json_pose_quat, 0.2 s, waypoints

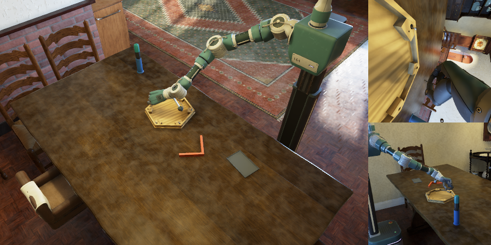R 570 -612 848, -21 -80 -56, 98 -21 -8, 0, tips 18 41 106, 19 54 107, 7 45 63, -10 43 56, -22 42 51. Base. Camera 1300 486 2011, -46 -52 -72, -73 68 -2
{"arm": {"position": [0.570, -0.612, 0.848], "rotation": [0.268, 0.675, 0.570, -0.385], "gripper": 0.000, "thumb": [0.018, 0.041, 0.106], "index": [0.019, 0.054, 0.107], "middle": [0.007, 0.045, 0.063], "ring": [-0.010, 0.043, 0.056], "little": [-0.022, 0.042, 0.051]}, "base": [0.000, 0.000, 0.000]}

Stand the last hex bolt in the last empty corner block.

{"arm": {"position": [0.570, -0.612, 0.849], "thumb": [0.018, 0.045, 0.105], "index": [0.020, 0.049, 0.104]}, "base": [0.027, -0.028, 0.000]}
